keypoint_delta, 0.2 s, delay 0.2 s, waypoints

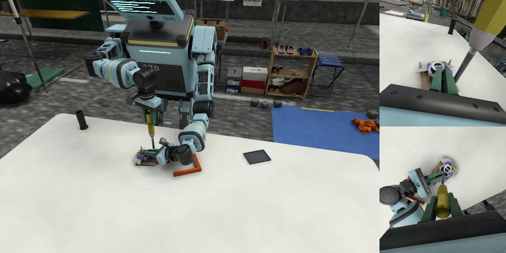R -182 602 877, 0 100 -1, -83 1 56, 28. L -200 769 850, -83 33 44, 47 1 88, 8. Base. Camera 818, 0 59 81, 100 1 0

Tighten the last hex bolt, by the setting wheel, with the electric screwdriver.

R499507499478500516524499486 L501505500503504504498504497 B500500500
